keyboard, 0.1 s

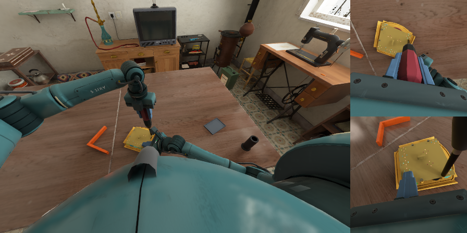R -158 563 271, -79 56 26, 32 0 95, 0. L -135 410 341, 1 100 -2, 99 -1 -14, 33. Base. Camera 598, 0 77 63, 100 0 0

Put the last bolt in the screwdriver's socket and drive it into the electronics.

L> x33
